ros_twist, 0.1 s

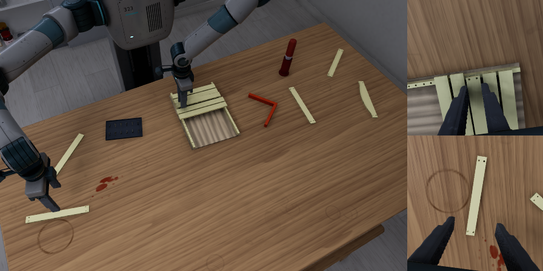R 663 -535 129, 0 0 -100, -96 27 0, 72. L 423 22 47, 0 -2 -100, -99 12 0, 23. Base. Camera 1269 -336 1133, -50 27 -82, 46 89 2

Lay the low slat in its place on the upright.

right_twist: {linear: {x: 0.000, y: 0.000, z: 0.000}, angular: {x: 0.00, y: 0.00, z: 0.00}}
right_gripper: {position: 0.072}
left_twist: {linear: {x: 0.003, y: 0.003, z: -0.013}, angular: {x: -0.03, y: 0.04, z: 0.00}}
left_gripper: {position: 0.022}
cmd_vel: {linear: {x: 0.000, y: 0.000}, angular: {z: 0.00}}
